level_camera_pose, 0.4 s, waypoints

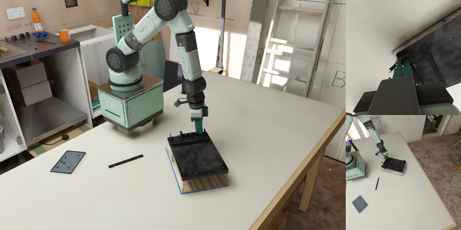R 95 744 1153, 10 100 1, -16 2 -99, 6. Camera 838, -2 50 87, 100 3 0
R524686538510600501484502401006

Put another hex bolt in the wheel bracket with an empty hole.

R524686538510600500484502401000
